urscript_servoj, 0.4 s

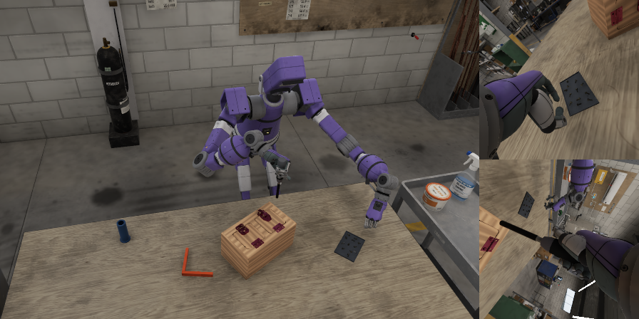R joints 78 40 -29 127 45 -74 -52, 568 -123 374, 91 -17 -38, 14 98 -12, 0, tips 64 96 79, 21 32 76, 6 27 61, -10 25 61. L joints 82 30 -25 47 66 -73 -52, 661 291 98, 0 1 -100, -71 71 1, 6, tips 17 -32 106, 18 -62 108, 6 -43 74, -10 -40 66. Torso joints 417. Base. Camera 1539 -609 1386, -73 23 -64, 27 96 3
servoj([1.3657, 0.6944, -0.5108, 2.2220, 0.7870, -1.2921, -0.9152]) # right
rq_move(255) # right
set_thumb([0.064, 0.096, 0.079]) # right
set_index([0.021, 0.032, 0.076]) # right
set_middle([0.006, 0.027, 0.061]) # right
set_ring([-0.010, 0.025, 0.061]) # right
servoj([1.4386, 0.5186, -0.4346, 0.8192, 1.1467, -1.2684, -0.9035]) # left
rq_move(238) # left
set_thumb([0.017, -0.032, 0.106]) # left
set_index([0.018, -0.062, 0.108]) # left
set_middle([0.006, -0.043, 0.074]) # left
set_ring([-0.010, -0.040, 0.066]) # left
set_torso([0.417])
set_base([0.000, 0.000, 0.0000])

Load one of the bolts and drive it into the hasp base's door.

servoj([1.3690, 0.6970, -0.5069, 2.2345, 0.7919, -1.3036, -0.9060]) # right
set_thumb([0.065, 0.095, 0.080]) # right
set_index([0.022, 0.032, 0.071]) # right
set_middle([0.005, 0.031, 0.059]) # right
set_ring([-0.011, 0.028, 0.055]) # right
servoj([1.4227, 0.5306, -0.4310, 0.8562, 1.1483, -1.2738, -0.8865]) # left
rq_move(239) # left
set_thumb([0.018, -0.031, 0.106]) # left
set_base([0.045, 0.000, -0.0024])
